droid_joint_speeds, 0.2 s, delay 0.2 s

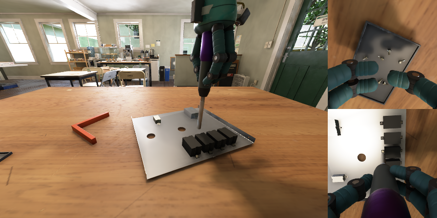R joints 101 52 -62 104 -87 99 54, 474 -97 190, 0 -2 -100, -94 -35 1, 19, tips 0 -18 145, 12 17 146, -12 19 147. L joints 57 107 -62 106 -76 62 37, 375 496 59, -4 -5 -100, 92 40 -6, 10, tips 0 14 130, 12 -13 130, -12 -13 131. Torso joints 424. Base. Head 0 24. Camera 194 0 232, 91 0 -41, 0 -100 0

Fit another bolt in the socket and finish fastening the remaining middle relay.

[0.00, 0.00, 0.00, -0.01, 0.00, 0.00, -0.01, 0.96, 0.000, 0.000, 0.000, 0.000, 0.000, 0.000, 0.000, 0.000, 0.000, 0.00, -0.08, 0.02, -0.12, 0.04, 0.05, 0.82, 0.92, 0.000, 0.000, 0.000, 0.000, 0.000, 0.000, 0.000, 0.000, 0.000, 0.000, 0.000, 0.000, 0.00, 0.00, 0.00]
